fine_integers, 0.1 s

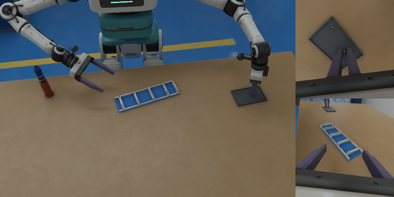R 391 -93 853, 33 85 -42, 93 -36 0, 109. L 429 614 785, 3 8 -100, -94 35 0, 14. Base. Camera 1350 150 1920, -62 -3 -78, 1 100 -5
39071,-9270,85342,-18441,-12612,-11728,10933,42938,61386,78545,-17526,25164,790,1439,0,0,0

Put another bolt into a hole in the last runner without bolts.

39090,-9265,85321,-18451,-12610,-11715,10933,42616,60592,77949,-17411,24993,1014,1643,-4,-18,-5
